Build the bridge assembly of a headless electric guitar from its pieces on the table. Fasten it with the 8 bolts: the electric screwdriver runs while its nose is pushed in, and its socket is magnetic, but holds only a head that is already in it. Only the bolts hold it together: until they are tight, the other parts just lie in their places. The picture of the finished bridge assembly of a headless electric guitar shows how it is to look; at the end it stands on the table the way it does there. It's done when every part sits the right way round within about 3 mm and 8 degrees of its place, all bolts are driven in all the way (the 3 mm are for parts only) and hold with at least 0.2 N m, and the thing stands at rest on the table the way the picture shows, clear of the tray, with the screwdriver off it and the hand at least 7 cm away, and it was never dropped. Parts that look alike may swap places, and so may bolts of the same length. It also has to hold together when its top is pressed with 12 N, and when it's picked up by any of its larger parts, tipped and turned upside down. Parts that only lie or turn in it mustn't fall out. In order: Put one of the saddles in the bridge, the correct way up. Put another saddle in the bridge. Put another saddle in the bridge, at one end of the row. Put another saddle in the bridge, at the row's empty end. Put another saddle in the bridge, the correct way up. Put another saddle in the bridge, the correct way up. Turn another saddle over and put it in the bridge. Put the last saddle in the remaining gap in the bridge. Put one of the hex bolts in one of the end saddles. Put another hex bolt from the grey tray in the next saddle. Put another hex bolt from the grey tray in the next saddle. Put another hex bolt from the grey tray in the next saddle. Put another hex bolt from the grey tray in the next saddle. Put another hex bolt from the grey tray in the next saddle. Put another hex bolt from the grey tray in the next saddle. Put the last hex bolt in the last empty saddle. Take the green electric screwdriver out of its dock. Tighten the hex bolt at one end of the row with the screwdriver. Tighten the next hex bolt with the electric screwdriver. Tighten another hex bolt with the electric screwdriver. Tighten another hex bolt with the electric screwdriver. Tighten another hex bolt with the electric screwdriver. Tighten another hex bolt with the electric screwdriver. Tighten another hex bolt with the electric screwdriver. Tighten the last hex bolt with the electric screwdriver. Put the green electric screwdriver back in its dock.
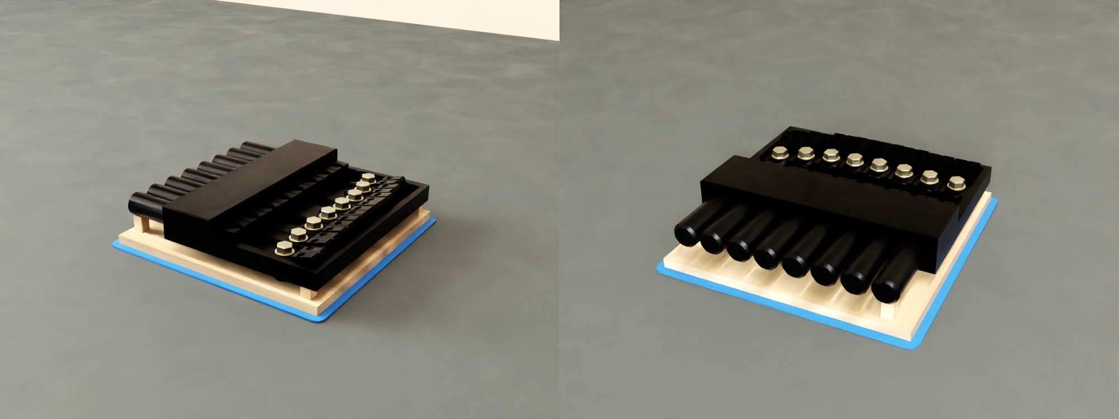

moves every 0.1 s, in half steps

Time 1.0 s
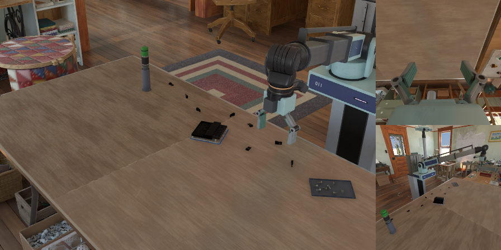C531 R559677526500600500565500424096e571627548

hold
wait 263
R492500506500502500500
R481500518
R461500536500506500500
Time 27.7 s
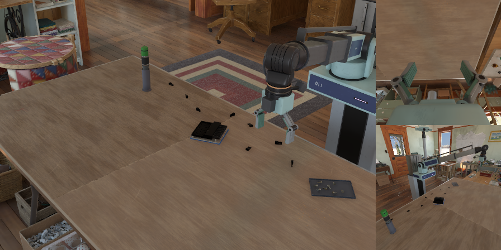C531 R557678528500600500565500424096e570627549

R442500555500510500500
R426500571500514500500
R416500581500516500500
R411500586500516500500
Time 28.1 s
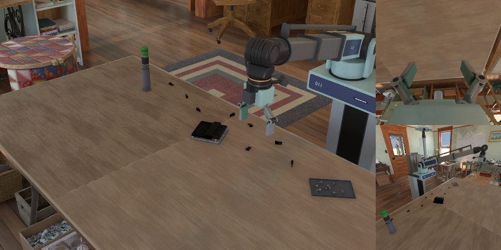C531 R546677538500600500559500420096e560627558

R408500588500516500500
R406500589500516500500
R406500589500516500500
R406500589500516500500
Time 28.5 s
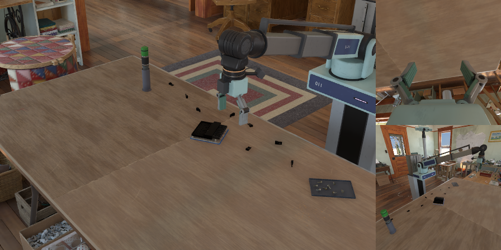C531 R528677555500600500550500414096e546627572

R408502590502516500500
R407500592502516500500
R407500592502516502500
R408498590500516502500
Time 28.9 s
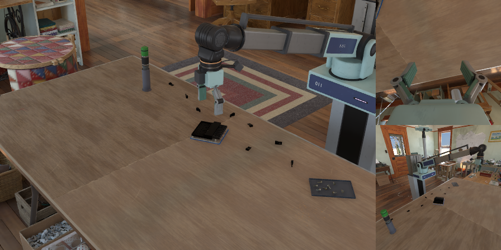C531 R513677571500600500542500409096e532628586

R408498590500516500500
R408500588500516500500
R411500586500516500500
R419500576502514500500
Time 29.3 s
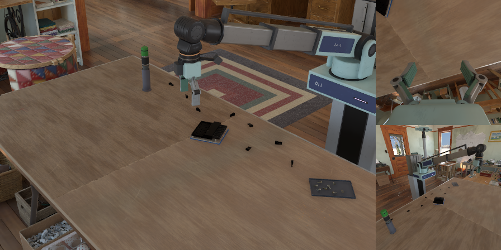C531 R499677584500600500534500406096e518627599

R432500564502512500500
R448500550502510500500
R461500536500508502500
R476500523
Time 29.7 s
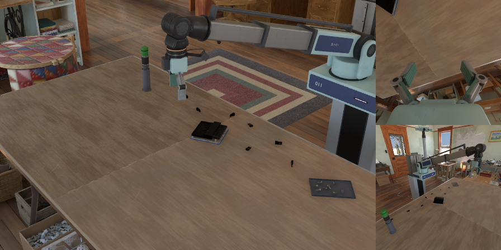C531 R488677594500600500528500404096e509627607

R487500511
hold
hold
hold
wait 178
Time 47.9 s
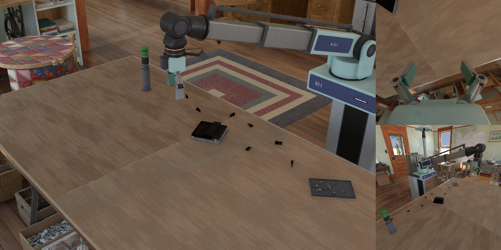C531 R487677595499600500527500404096e508627609

R496500509500502500500
R491500523500504500500
R479500547500506500500
R466500568500510500500
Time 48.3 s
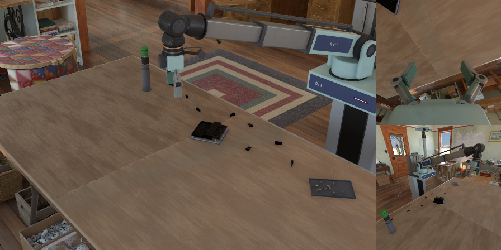C531 R485677600499600500525500403096e507627611

R455500590500512500500
R450500603500514498500
R448500611500516500500
R446500613500516500500
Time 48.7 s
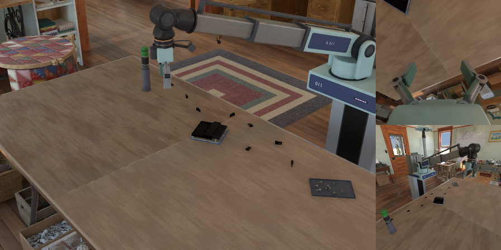C531 R477677617500600500517500401096e499627626

R446500613500516500500
R444502612502516500500
R446502611502516500500
R448500609502514500500
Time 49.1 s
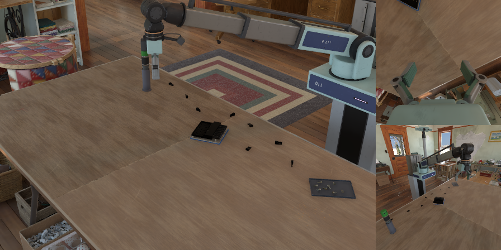C531 R467678636500600500507500400096e491627643

R455500598500512500500
R460500585500512500500
R469502565500510500500
R478500544
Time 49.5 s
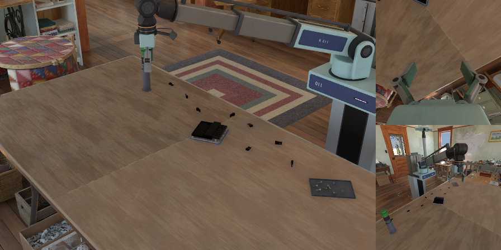C531 R461678650500600500501500400096e484627657

R488500526
R495500513
hold
R500500502
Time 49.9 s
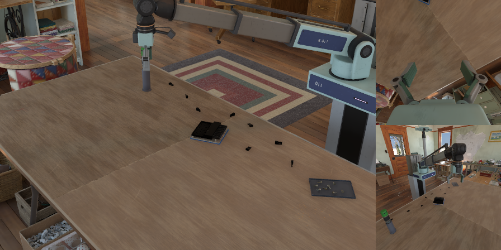C531 R460678653500600500500500400096e483627660

R500500500500502500500
hold
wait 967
R500498500
R500490500
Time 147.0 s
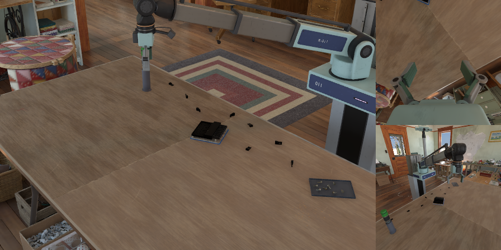C531 R460678653500600500499500400096e483627660

R500476500
R500458500
R500442500
R500430500e500428500
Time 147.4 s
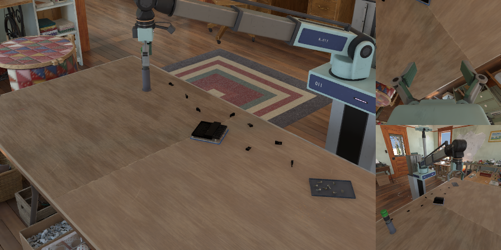C531 R460672653500600500499500400096e483622659

R500422500e502418500
R500420500e502414500
R498426500e502418500
R500434500e502424500
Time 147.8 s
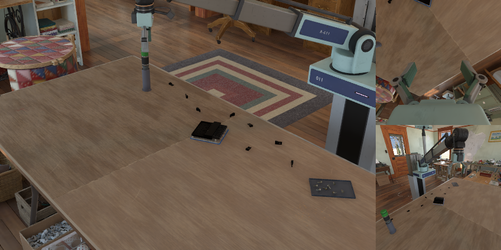C531 R460658653500600500499500400096e483609659

R500446500e502436500
R500462500e504452501
R500480500e502470500
hold
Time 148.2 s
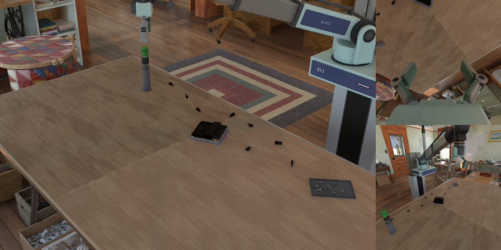C531 R460650653500600500499500400096e483601659

hold
hold
hold
hold
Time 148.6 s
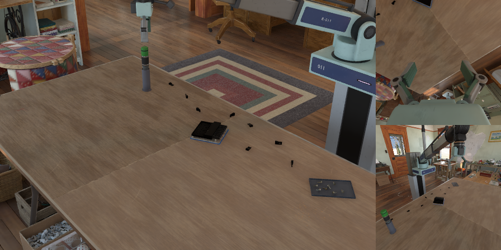C531 R460650653500600500499500400096e483601659

hold
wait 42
R501500504500498500460
R504500517500496498460
R512508536501492496460
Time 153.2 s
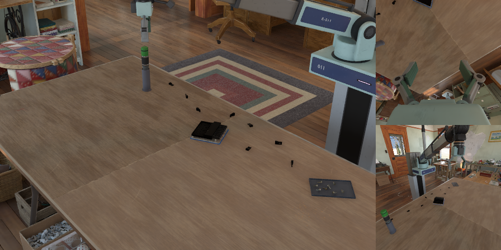C531 R460650653500600500500500400081e483601660

R523528561499488494460
R531550581500484492484
R538570593500484490500
R544580596503482488500
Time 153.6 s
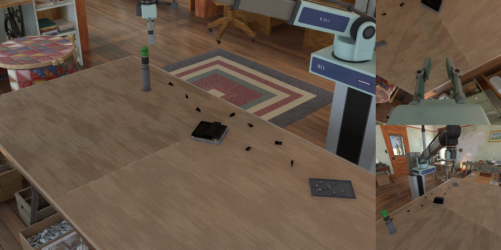C531 R465657666505600500508500400037e485607671

R548588595503482488500
R549592591502484490500
R551594590502484490500
R552596588502484492500
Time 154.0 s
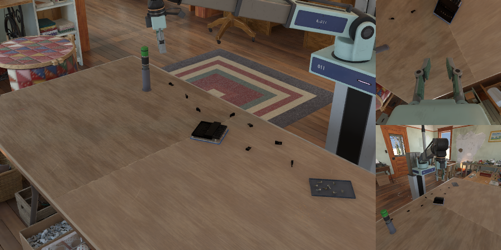C531 R473673681511599502518500402037e491622684

R553596584502484492500
R553596584502486492500
R555598580502486492500
R556600578504486493500
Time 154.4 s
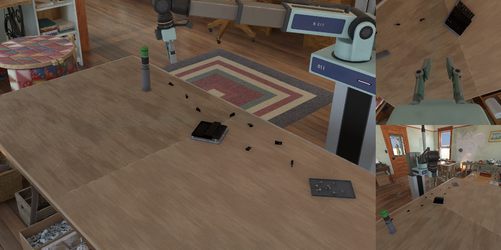C531 R482689696515599504527500404037e498637696

R557602573504486493500
R558604571504488493500
R557606566504488493500
R555610564504490493500
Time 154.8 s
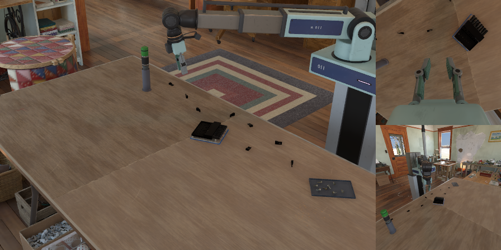C531 R492707708519598507534500406037e506653705

R552614559501490494500
R549616554501490494500
R544620549503492497500
R540624540503492497500
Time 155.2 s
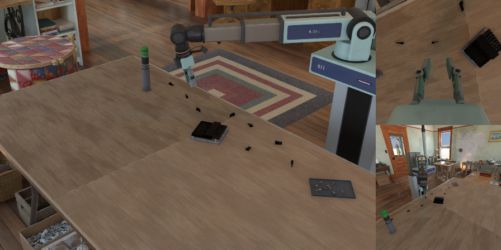C531 R501727718522597509540500408037e513670713

R534626532
R527622527500496498500
R516608518500496498500
R508590510
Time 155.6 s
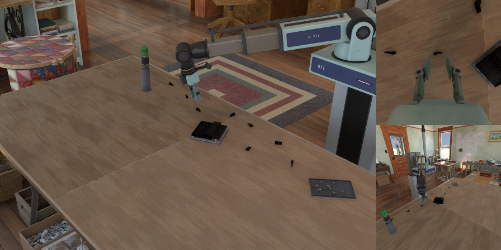C531 R506748723523597511542500409037e517689716

R501568504
R500546500
R500524500
hold
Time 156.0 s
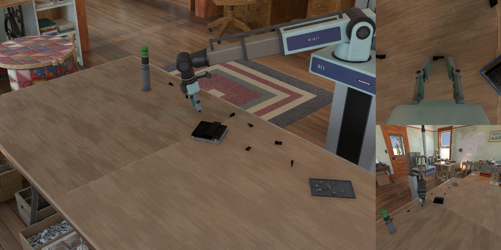C531 R506757723523597511543500410037e517697716

hold
hold
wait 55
R500504500
R498510498
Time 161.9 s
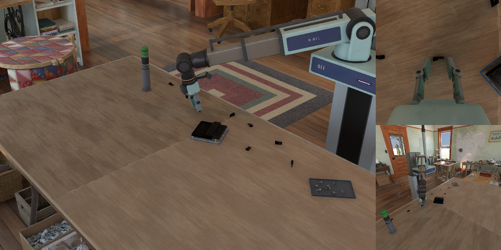C531 R506758723523597511543500410037e517697716

R498514498
R498516498
R498512500
R498510500
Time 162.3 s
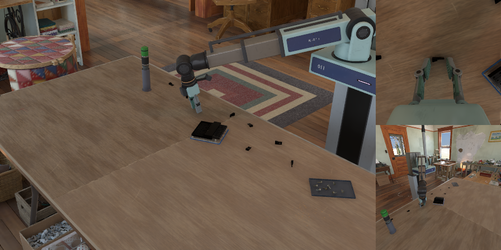C531 R506760723523597511543500410037e516699716

hold
hold
R502502500500500500487
hold
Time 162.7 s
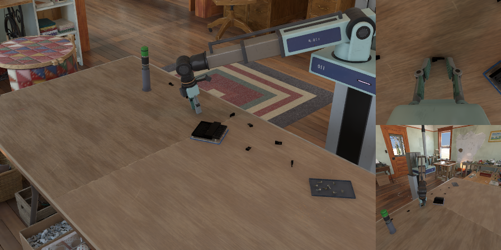C531 R506761723523597511543500410037e516700716

hold
hold
R500500500
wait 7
R500500500500500502500
R500500500499500506500
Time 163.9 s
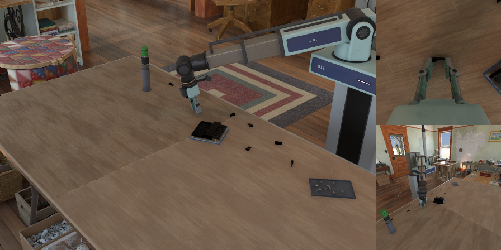C531 R506761723523597511543500410027e517700716

R502498502495500513500
R503496503491500523500
R505496503485500529500
R507496504484500535500
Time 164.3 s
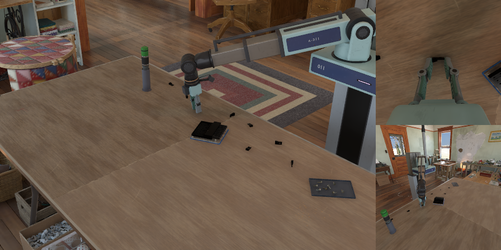C531 R506761723513599506543500410027e523698719

R507496504481500537500
R508496502481500539500
R508496502480500541500
R509498504480500541500
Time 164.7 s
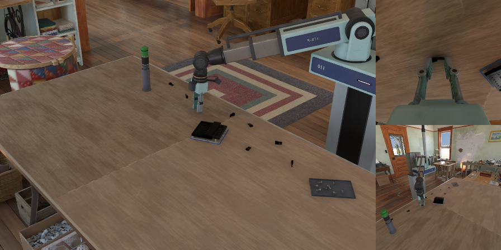C531 R507760724490599495543500410027e537697724

R509498504480500541500
R509498504480500541500
R507500504482500541500
R507500504482500541500
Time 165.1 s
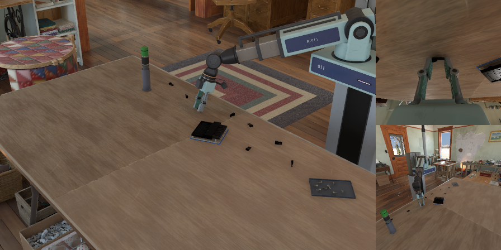C531 R509760724467593484543500410027e551699730

R507502506481500539500
R509502506481500537500
R509502506484502535500
R507502506487502532500
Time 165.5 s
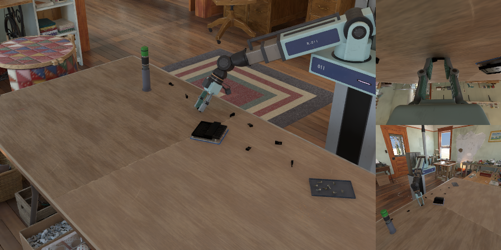C531 R510760725447581475543500410027e563705735

R505502503488502526500
R503502503492500519500
R503502503493500513500
hold
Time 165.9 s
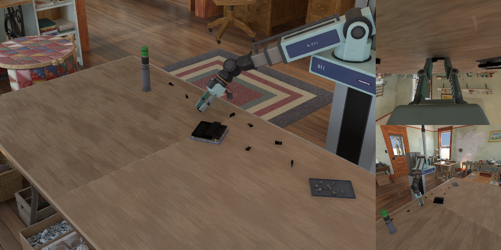C531 R511760725436571470543500410027e569709737

R502500500500500502514
R500500500500500500508
hold
hold
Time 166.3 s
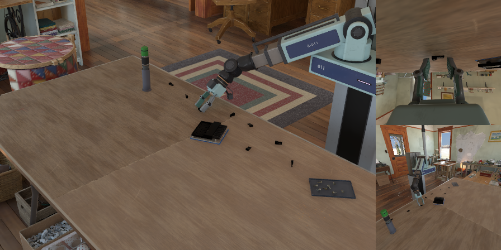C531 R511760726436570470543500410041e569709737

hold
hold
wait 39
R500496498
R500482498500502498500
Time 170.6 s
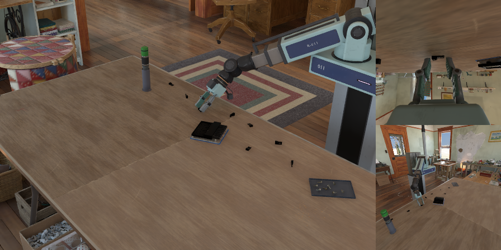C531 R511760726436571470543500410035e569709737

R500470500499510494500
R500468500495526485500
R500474500491544475500
R498484500489560469500
